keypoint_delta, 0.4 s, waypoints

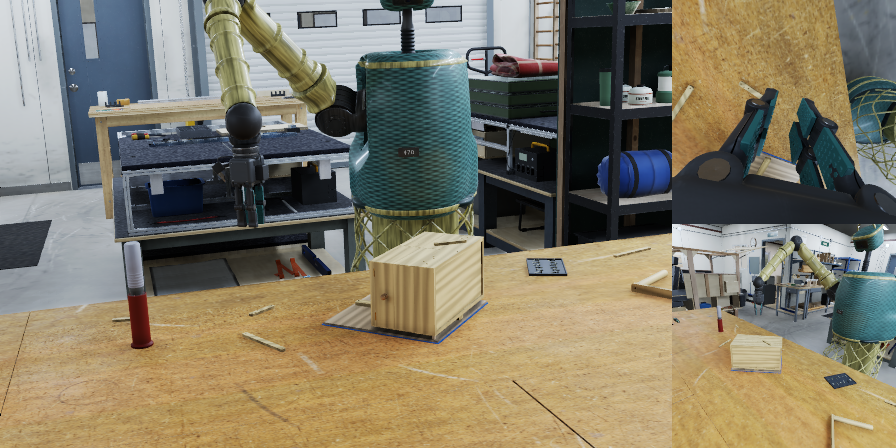R -223 416 1912, 1 100 0, 37 0 93, 26. Base. Camera 626, -1 22 97, 100 5 0

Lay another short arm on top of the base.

R535500479499499501497499501 B500500417
